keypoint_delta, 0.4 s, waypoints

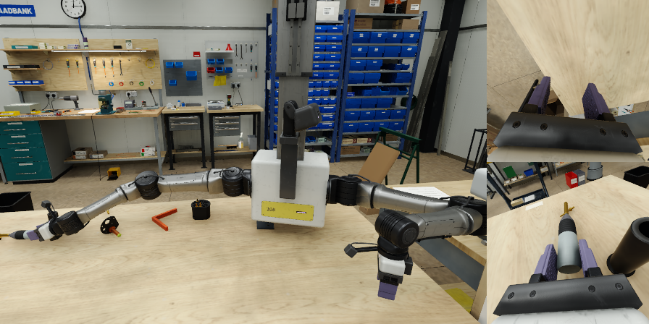R -848 630 1002, -94 32 12, 13 0 99, 37. L 375 552 610, 0 100 0, 39 0 92, 56. Base. Camera 689, 0 32 95, 100 1 0

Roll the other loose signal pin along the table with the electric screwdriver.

R476512498504498538494497464 L499500500
